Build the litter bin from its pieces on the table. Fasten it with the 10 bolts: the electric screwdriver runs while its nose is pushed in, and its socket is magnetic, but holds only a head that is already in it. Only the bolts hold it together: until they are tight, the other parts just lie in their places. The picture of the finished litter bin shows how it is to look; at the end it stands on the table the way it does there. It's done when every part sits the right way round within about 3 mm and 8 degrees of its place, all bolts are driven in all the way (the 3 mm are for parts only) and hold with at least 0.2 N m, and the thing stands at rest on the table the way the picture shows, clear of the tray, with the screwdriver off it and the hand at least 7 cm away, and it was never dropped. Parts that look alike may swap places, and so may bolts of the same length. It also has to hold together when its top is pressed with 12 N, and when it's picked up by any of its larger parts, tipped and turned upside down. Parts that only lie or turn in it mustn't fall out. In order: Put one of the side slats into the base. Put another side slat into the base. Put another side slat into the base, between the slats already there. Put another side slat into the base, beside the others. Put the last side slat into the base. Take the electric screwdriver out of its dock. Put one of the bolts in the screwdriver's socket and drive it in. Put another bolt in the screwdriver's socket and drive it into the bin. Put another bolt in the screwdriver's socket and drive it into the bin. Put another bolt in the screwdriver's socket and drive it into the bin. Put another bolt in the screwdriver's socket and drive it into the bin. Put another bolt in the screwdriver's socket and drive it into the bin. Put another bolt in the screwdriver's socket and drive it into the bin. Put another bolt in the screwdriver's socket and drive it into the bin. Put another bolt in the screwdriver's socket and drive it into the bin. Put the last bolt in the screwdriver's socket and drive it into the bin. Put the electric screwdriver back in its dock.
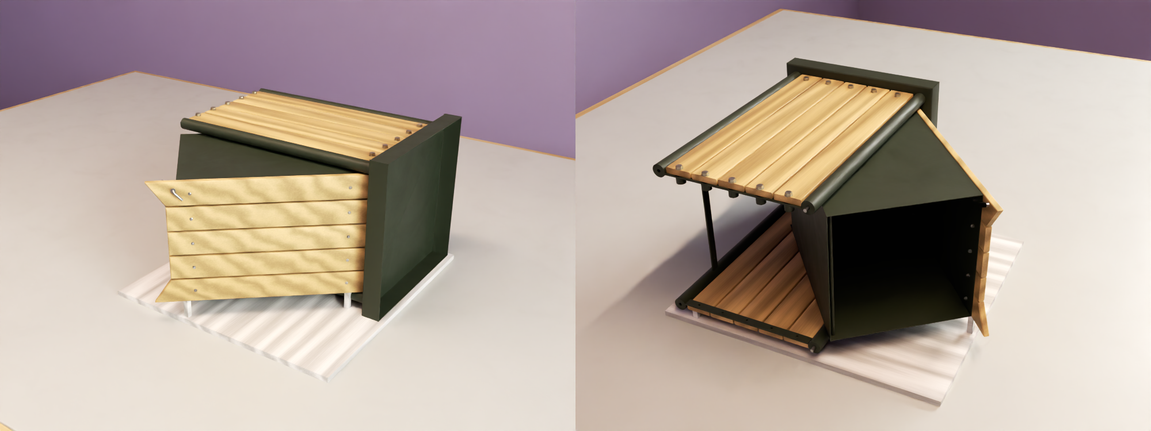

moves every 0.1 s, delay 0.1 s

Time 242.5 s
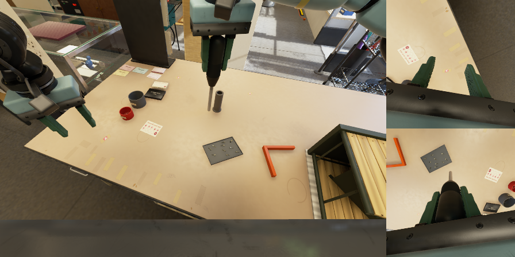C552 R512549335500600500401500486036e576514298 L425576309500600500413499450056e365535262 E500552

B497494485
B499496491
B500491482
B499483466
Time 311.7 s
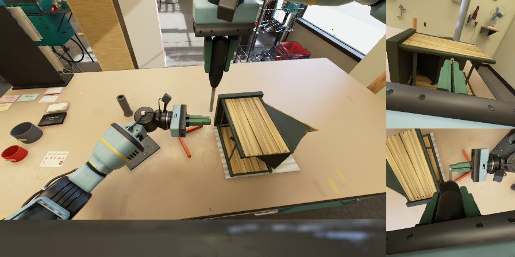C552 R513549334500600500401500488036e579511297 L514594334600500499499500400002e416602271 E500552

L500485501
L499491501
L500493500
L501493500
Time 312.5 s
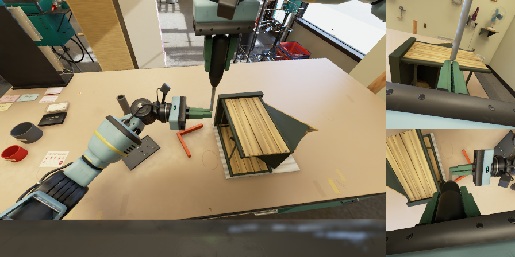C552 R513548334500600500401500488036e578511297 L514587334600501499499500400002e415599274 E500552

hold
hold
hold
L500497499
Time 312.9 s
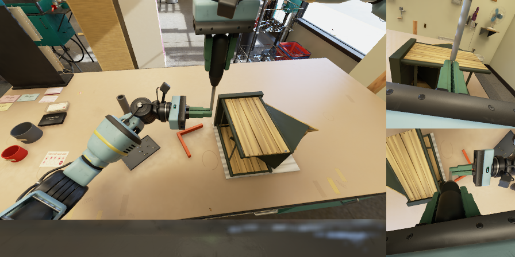C552 R513548334500600500401500488036e578511297 L514587334600501499499500400002e414599274 E500552

L500496499
hold
L500498501
hold
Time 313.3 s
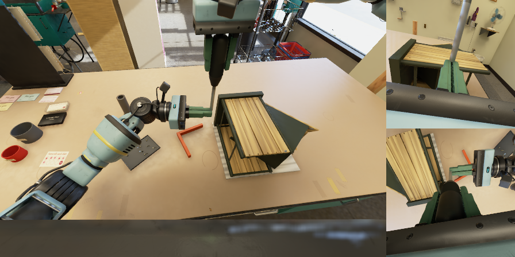C552 R513548334500600500401500488036e578511297 L514586334600501499499500400002e414599274 E500552

L500501500
hold
L500501500
L500500500
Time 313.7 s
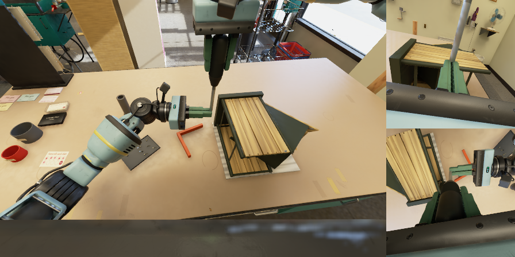C552 R513548334500600500401500488036e578511297 L514587334600500499499501400002e415599274 E500552

hold
hold
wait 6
L500499500500500499515
L500500500500500499507
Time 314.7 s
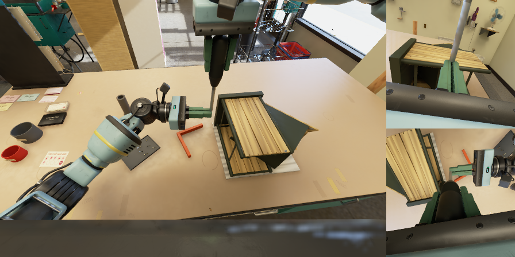C552 R513548334500600500401500488036e579511297 L514587334600501499499500400002e415599274 E500552

hold
hold
L499501500
L494503499
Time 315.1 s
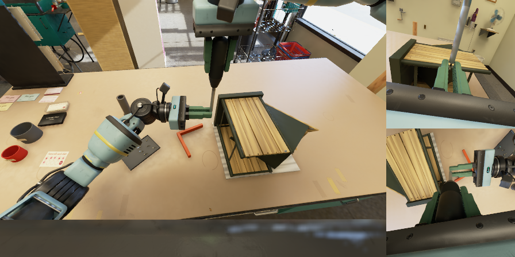C552 R513549334500600500401500488036e579511297 L514587334600500498498501400010e415599273 E500552

R501498499 L487505499
R507499496 L475509500
R513499491 L465512500500500503500
R523500485 L461518497501500516500
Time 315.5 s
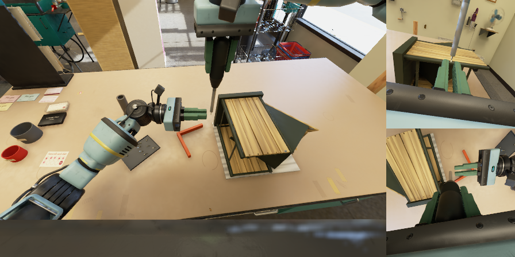C552 R514549333500600500401500488036e580511296 L508589334600500499499500400009e411600271 E500552

R532500478 L459522495503500528500
R539501474 L457525494503501533500
R541501473e544503480 L456527495503501533500
R540500475 L455525495503502533500
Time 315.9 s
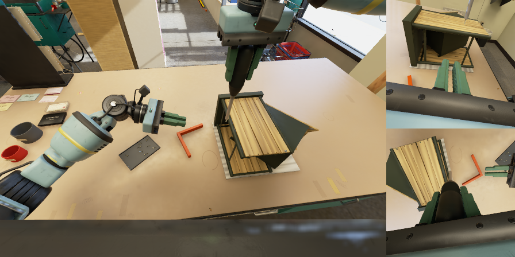C552 R527550325500600501401500488036e595513292 L490598332594534499498503400009e394590271 E500552

R539498476 L454524494502502534500
R540497475 L453522496502502534500
R541499474e538505471 L452525496502502534500
R540500475 L452524496502503534500
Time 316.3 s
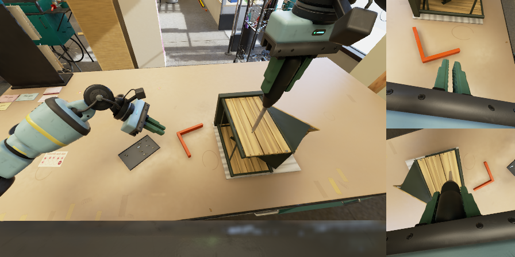C552 R545549313500600501401500488036e613514282 L470608329566576499494504400009e384576272 E500552

R535501477 L451523496501503534500
R525501484 L453523497501503534500
R514500491 L458523497501503531500
R505500497 L470528498500502521500
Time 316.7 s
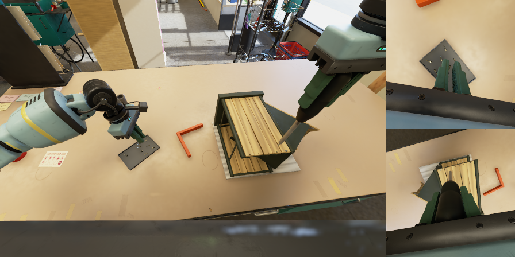C552 R560550304500600501401500488036e626518270 L448618328520598500488502401009e382569275 E500552

L483531498500501510500e504504498
R500499500 L494526498
L499516499
L501509498
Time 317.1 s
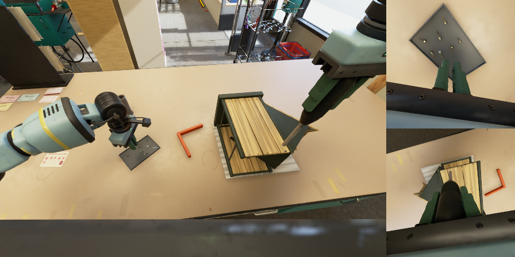C552 R561551304500600500401500488036e627519269 L439631328500600500487500401009e384571275 E500552

hold
hold
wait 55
R500500500 L500501500
R500504500 L501506500500502501500
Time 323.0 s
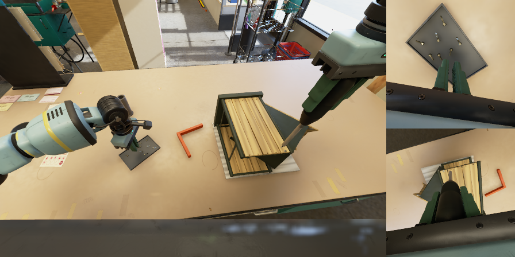C552 R561551304500600500401500488036e627519269 L439632328500600500487500401009e384571275 E500552

R500508500 L502512499500504501500
R500510500 L504513500500504500500
R499510499 L504512500
R499508500 L502510500500501500500
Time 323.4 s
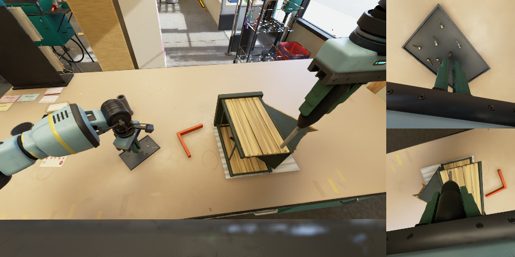C552 R561555304500600500401500488036e628521269 L441637328500600499482499402009e385574275 E500552

R499505500 L501507500500501500500
R499503499 L500503501
R499501499 L499501500500500500491
R500500499
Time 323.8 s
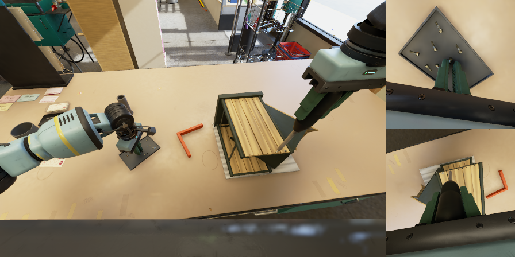C552 R561558304500600500401500488036e628521270 L441639328500600499481499402009e386574275 E500552

R501500499 L500500500
R502500500
R501499502
R500499502
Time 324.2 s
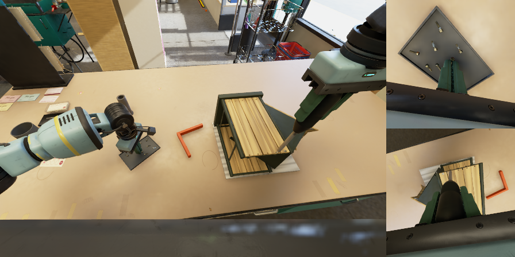C552 R561558304500600500401500488036e628522269 L441639328500600499481499402002e386574275 E500552

R498500501
R497500500
R497500498
R500500497
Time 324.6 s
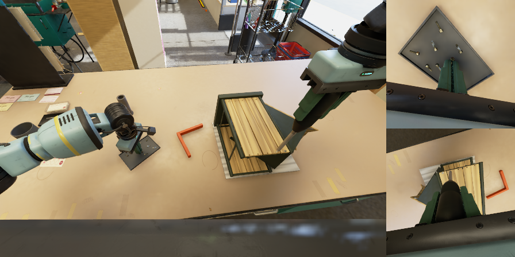C552 R561558304500600500401501488036e627522270 L441639328500600499481499402002e386574275 E500552

R502500498
R502500500
R502500501
R500500502
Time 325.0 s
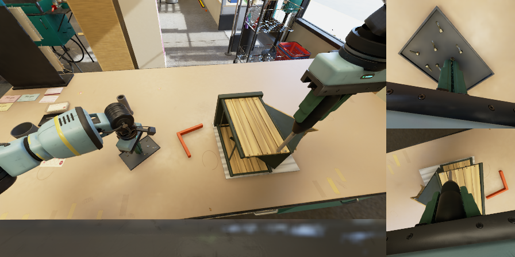C552 R561559304500600501401500488036e628522269 L441639328500600499481499402002e386574275 E500552

R498500502
R498499500
R499499498
R500499498
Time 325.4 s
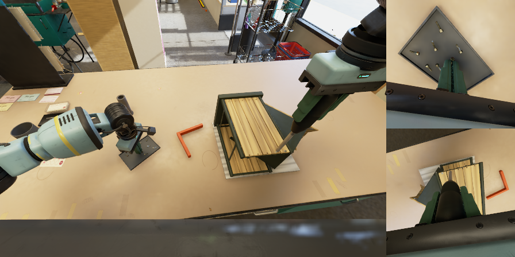C552 R561559304500600500401500488036e628522270 L441639328500600499481499402002e386574275 E500552

R502500499
hold
hold
hold
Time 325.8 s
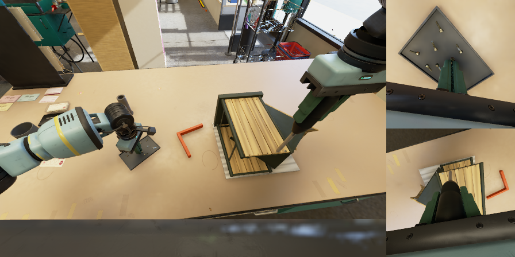C552 R561559304500600501401500488036e628522269 L441639328500600499481499402002e386574275 E500552

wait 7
R500500500 L500496500
R500503500 L500490500
R500504500 L502482501
R500504500 L507475501500500499500
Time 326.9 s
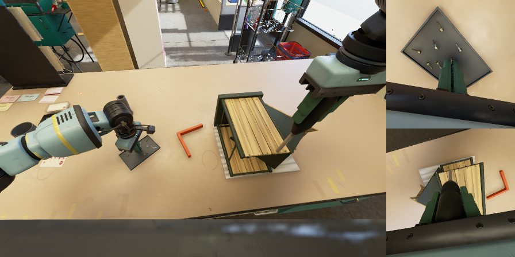C552 R561560304500600501401500488036e628523269 L441637328500600499481499402002e386574276 E500552

R500505500 L517474501499499490500
L528476503499497478500
L539478503499496470500
L547478504499497467500
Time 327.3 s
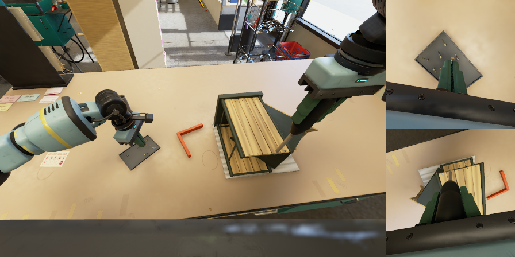C552 R561561304500600501401500488036e628523270 L450626329521598499484503401002e384572276 E500552

R500504500 L550477504498497466500
L551476504497497465500
L551476503497497465500
L551475503497497465500
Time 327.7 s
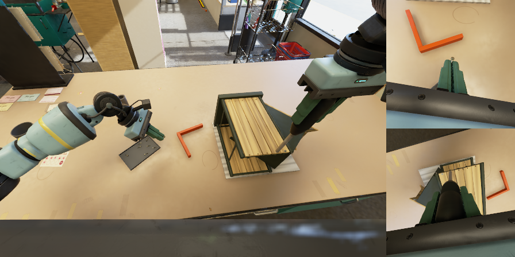C552 R561561304500600501401500488036e628523270 L475615330571570498492506400002e387581272 E500552

R501504499 L550475503497497465500
L548474502496497465500
R501504500 L545476502496498466500
L543479503496499467500
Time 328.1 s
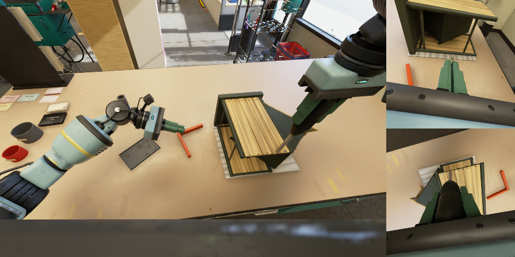C552 R561561304500600501401500488036e629523269 L493605331595531499497503400002e395591270 E500552

L542485504497499475500
L541491503498499486500
R500504499 L533495501499500494500
L521498500
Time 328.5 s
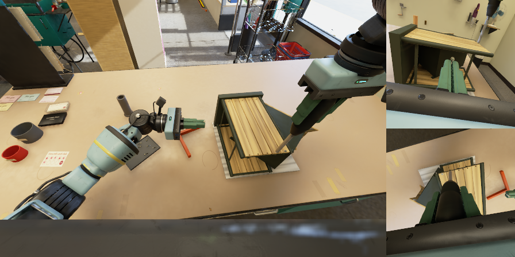C552 R561561304500600501401500488036e628523269 L513599333600500499499500400002e415603269 E500552

L510499499
hold
hold
R500504500
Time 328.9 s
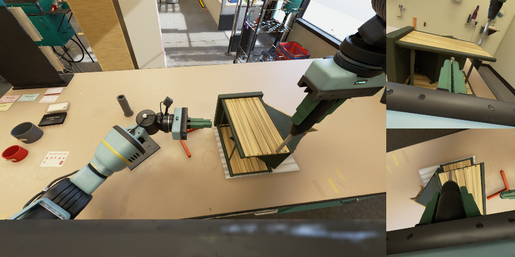C552 R561561304500600501401500488036e629523269 L515598333600500499499500400002e417603270 E500552

hold
hold
hold
hold
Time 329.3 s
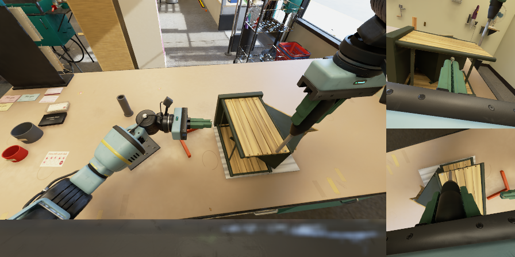C552 R561561304500600501401500488036e628523270 L515599333600500499499500400002e417603270 E500552

hold
hold
hold
hold
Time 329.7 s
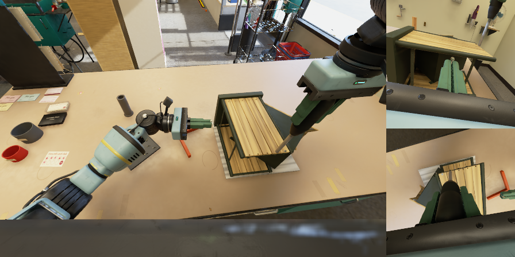C552 R561561304500600501401500488036e628523270 L515599333600500499499500400002e417603270 E500552

hold
hold
hold
hold
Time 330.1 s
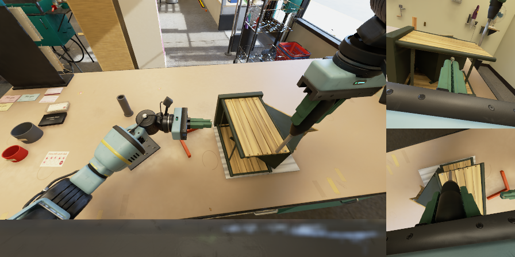C552 R561561304500600501401500488036e628523270 L515599333600500499499500400002e417603270 E500552

R500504499
hold
hold
hold
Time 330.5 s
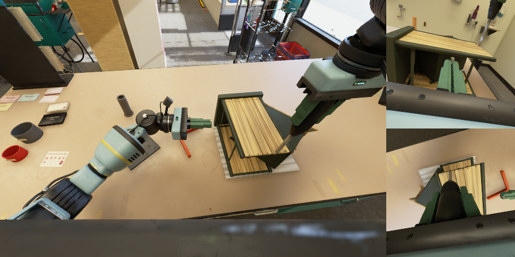C552 R561562304500600501401500488036e629523270 L515598333600500499499500400002e417603270 E500552

hold
R500503500
R501503500
hold
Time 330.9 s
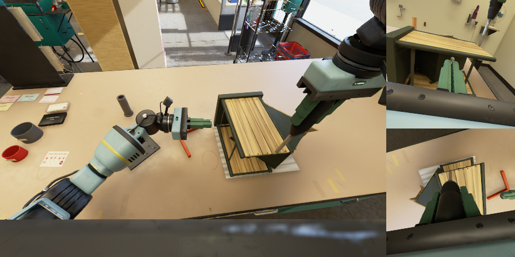C552 R561562304500600501401500488036e629524270 L515598333600500499499500400002e417603270 E500552

R500504499
hold
hold
R501503500
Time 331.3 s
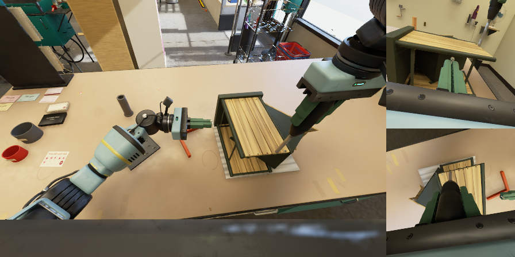C552 R561562304500600501401500487036e629524270 L515598333600500499499500400002e417603270 E500552

hold
R500504500
hold
hold
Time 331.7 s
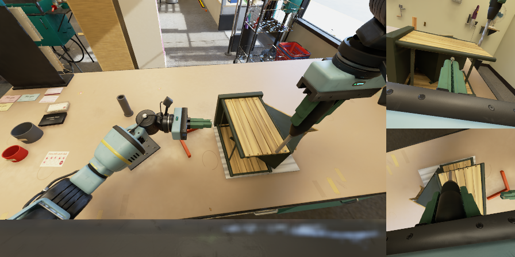C552 R561562304500600501401500488036e629524270 L515598333600500499499500400002e417603270 E500552

hold
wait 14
R500500499
R500496499
R500493500
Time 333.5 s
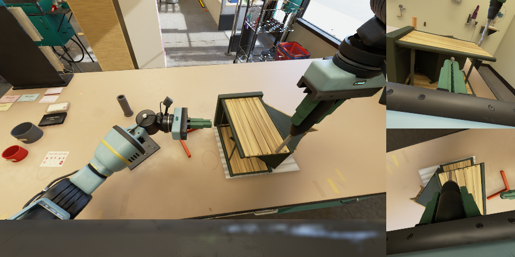C552 R561561304500600501401500488036e628523269 L515599333600500499499500400002e417603270 E500552

R500490500
R500484499 L500500500
R499482500
R493479505
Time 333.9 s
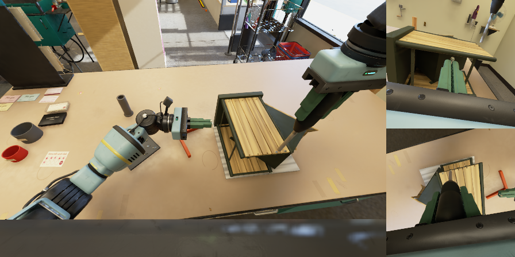C552 R561555304500600500401500488036e627521270 L515599333600500499499500400002e417603270 E500552

R484479511
R473487518e476486521
R464496523
R461498525
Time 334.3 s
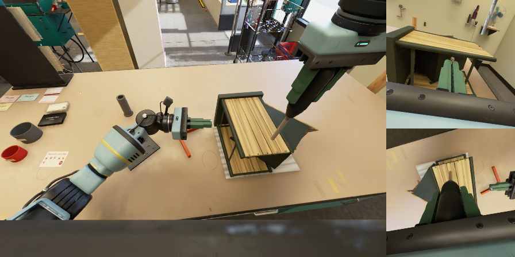C552 R552549309500600500401500488036e621516275 L515598332600500499499500400002e417603270 E500552

R461497524
R461497524e464492522
R461497525 Le500497499
R461497525
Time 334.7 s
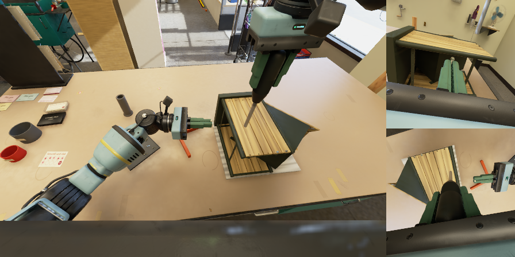C552 R535548320500600500401500488036e605512286 L515598332600500499499500400002e416603270 E500552

R463498525
R466502524
R470499522
R478499516 L500499500
